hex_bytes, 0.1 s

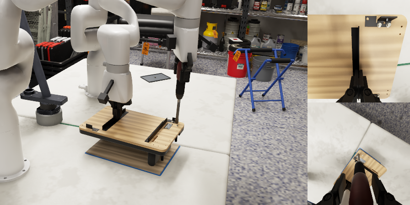R 107 321 979, 0 100 8, 23 7 -97, 57. L -101 487 1010, 0 100 -1, -92 0 39, 1. Camera 610, 2 40 91, 100 -5 0

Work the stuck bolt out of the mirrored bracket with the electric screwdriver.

8008008008018017F3CF5800800800800800800FFF
